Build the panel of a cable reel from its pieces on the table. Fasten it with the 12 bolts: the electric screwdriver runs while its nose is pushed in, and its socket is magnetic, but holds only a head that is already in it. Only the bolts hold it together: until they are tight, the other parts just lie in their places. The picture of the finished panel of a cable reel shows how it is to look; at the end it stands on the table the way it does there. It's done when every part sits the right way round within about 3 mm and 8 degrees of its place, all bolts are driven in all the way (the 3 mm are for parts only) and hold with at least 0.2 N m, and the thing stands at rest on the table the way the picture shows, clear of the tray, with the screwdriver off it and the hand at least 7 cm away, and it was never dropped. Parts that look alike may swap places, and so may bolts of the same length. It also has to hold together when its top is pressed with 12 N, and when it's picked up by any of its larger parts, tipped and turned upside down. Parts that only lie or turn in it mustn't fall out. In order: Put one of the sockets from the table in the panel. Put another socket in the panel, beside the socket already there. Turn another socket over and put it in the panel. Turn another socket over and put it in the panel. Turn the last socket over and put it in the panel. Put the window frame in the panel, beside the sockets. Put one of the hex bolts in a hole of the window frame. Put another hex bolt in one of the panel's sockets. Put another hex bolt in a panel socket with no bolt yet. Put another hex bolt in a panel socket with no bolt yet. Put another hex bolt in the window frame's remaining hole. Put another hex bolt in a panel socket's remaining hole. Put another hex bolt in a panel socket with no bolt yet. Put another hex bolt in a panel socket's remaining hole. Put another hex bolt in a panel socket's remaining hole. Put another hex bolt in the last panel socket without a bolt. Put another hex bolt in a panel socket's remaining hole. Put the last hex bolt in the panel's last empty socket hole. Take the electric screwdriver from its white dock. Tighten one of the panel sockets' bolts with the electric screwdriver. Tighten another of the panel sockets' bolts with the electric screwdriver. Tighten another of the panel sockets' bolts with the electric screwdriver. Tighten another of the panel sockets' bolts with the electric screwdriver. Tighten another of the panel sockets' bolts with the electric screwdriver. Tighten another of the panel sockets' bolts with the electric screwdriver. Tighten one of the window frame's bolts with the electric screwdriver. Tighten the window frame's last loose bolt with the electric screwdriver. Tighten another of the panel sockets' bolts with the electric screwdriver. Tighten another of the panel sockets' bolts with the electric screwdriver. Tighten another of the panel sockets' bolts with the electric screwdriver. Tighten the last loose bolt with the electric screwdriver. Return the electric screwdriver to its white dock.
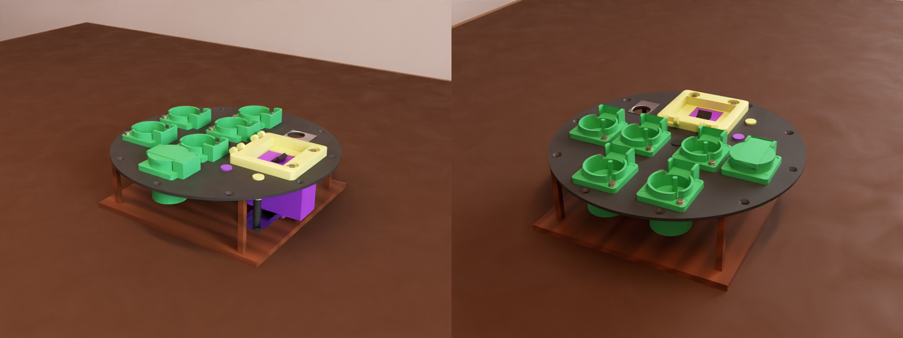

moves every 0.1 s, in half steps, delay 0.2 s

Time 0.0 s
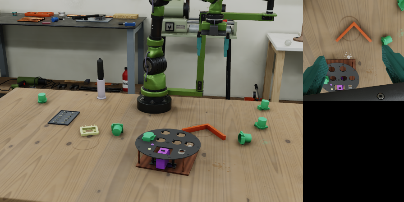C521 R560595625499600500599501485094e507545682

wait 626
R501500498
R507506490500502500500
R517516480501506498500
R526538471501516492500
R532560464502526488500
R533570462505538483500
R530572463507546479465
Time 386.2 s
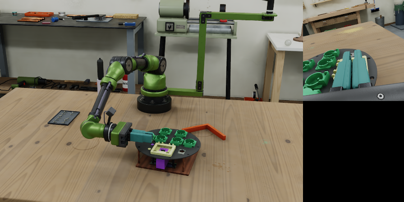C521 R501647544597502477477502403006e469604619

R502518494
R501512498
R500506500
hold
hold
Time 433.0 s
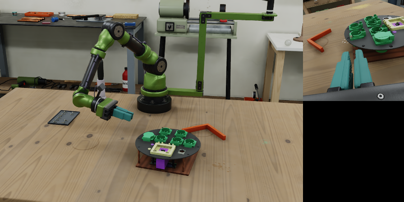C521 R477650597591526469468498405010e459574645

R409516534513500540500
R412518539513500540500
R413518542513500540500
R415516544513500540500
R414512546513500540500
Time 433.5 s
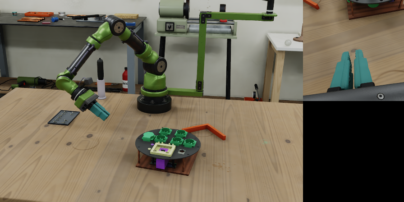C521 R452655606575561474469498405010e460569649

R417512549513498540500
R420512554513498540500
R424512562513500540500
R426514567515500540500
R428518568515500538500
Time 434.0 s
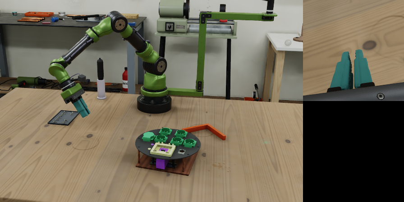C521 R430658620548586483471498404010e463566651

R431518571513500538500
R430520574513500540500
R430520574513500538500
R431520573511500531500
R435522567509500524500
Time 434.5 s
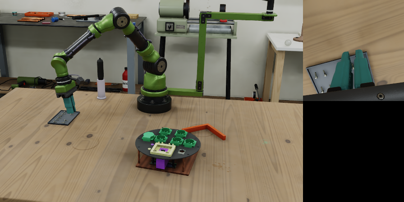C521 R410663639514599495472499404010e465563653

R446522556505500516500
R459522544503500509500
R474526528503500505500
R489524515
R496514505
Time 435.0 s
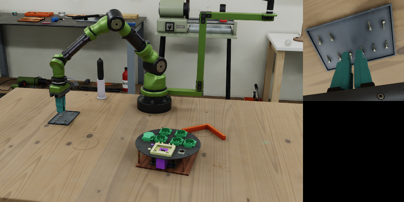C521 R396669654497600501472500404010e461565655

hold
hold
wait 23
R509502499
R518504497
R520506496
